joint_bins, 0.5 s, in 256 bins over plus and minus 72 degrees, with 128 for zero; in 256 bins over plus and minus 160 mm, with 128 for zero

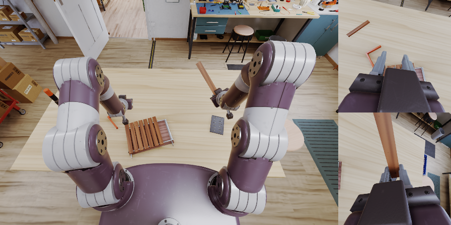R joints 7 36 -7 136 -1 -33 -39, 526 -248 1114, 73 -9 -68, 33 -82 46, 26. L joints 9 19 41 108 -1 -37 -6, 520 260 1057, 73 11 -67, 8 -99 -8, 46. Torso joints 846. Base. Camera 14 2 1709, 55 1 -83, 2 -100 0

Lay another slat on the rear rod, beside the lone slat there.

129 142 133 118 90 92 190 45 132 146 139 110 88 85 110 124 129 128 128 128
